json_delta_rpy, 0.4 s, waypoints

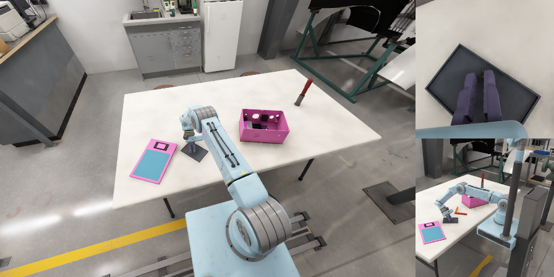R 553 128 789, -78 7 -62, 9 100 0, 12. Base. Camera 14 165 1566, 61 -16 -78, -25 -97 0

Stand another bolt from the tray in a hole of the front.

{"arm": {"position": {"x": -7.8, "y": -1.4, "z": -6.3}, "rotation": {"roll": 0.0, "pitch": 0.0, "yaw": -0.4}}}
